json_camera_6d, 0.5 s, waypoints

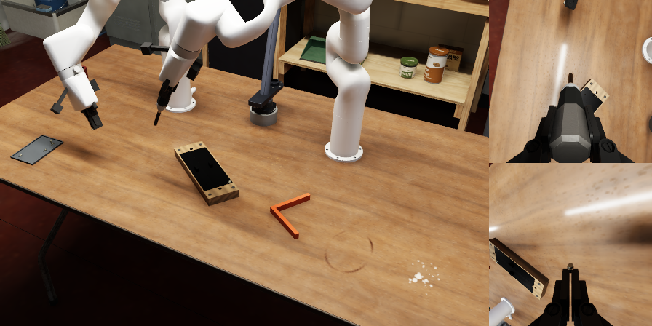R -471 -133 1736, 38 89 25, -62 4 78, 2. L -207 -208 1518, -38 56 74, 35 -66 67, 30. Camera 1049, 0 -81 -58
{"right": {"position": [-0.471, -0.133, 1.736], "rotation": [-0.686, 0.451, -0.570, -0.621, 0.043, 0.782], "gripper": 0.002}, "left": {"position": [-0.207, -0.208, 1.518], "rotation": [-0.859, -0.509, -0.053, 0.347, -0.656, 0.670], "gripper": 0.030}}

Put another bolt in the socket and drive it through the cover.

{"right": {"position": [-0.410, -0.133, 1.711], "rotation": [-0.176, 0.254, -0.951, -0.862, 0.428, 0.274], "gripper": 0.000}, "left": {"position": [-0.207, -0.208, 1.517], "rotation": [-0.858, -0.511, -0.056, 0.347, -0.656, 0.671], "gripper": 0.000}}
